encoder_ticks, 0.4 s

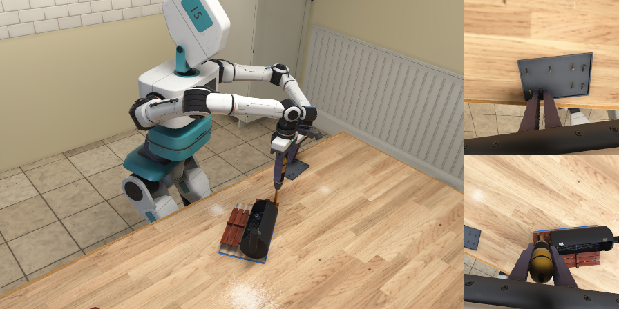R joints 122 16 -124 71 -52 80 43, 542 -120 200, 0 0 -100, 0 -100 0, 36. L joints 84 45 -94 90 -88 90 37, 458 257 17, -17 2 -98, -14 -99 0, 10. Torso joints 279. Base. Camera 935 -1310 1094, -37 75 -55, 88 48 6
3439,2225,637,2853,1453,2963,2532,36,3003,2564,975,3075,1044,3067,2466,10,279,0,0,2048

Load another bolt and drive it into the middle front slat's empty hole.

3438,2222,638,2850,1454,2965,2533,26,3000,2562,972,3072,1041,3063,2460,0,279,0,0,2048
